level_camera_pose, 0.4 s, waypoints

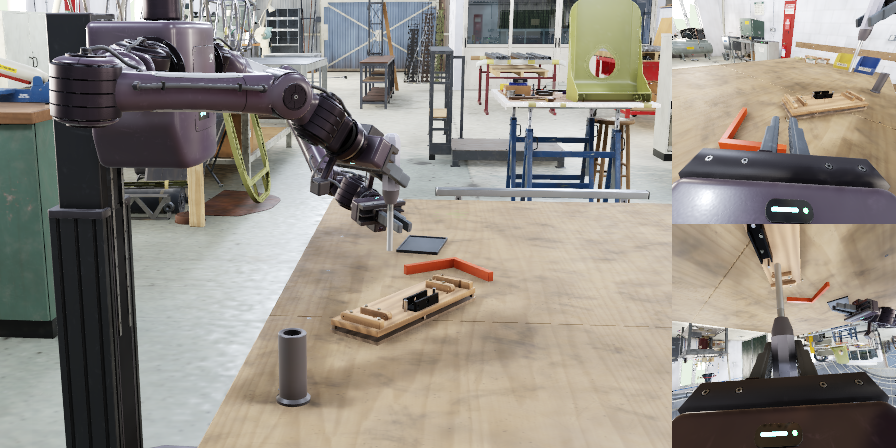R 99 251 1446, 60 54 59, -70 0 72, 29. L 139 408 1763, 49 18 -85, -86 -1 -50, 13. Base. Camera 1265, 0 22 97, 100 0 0
R525563612560554559430500572029 L535602691549518415414499450013 B500500500

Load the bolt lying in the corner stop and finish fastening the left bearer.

R525563611560554559430500572000 L535602690549519415414500450013 B501438500
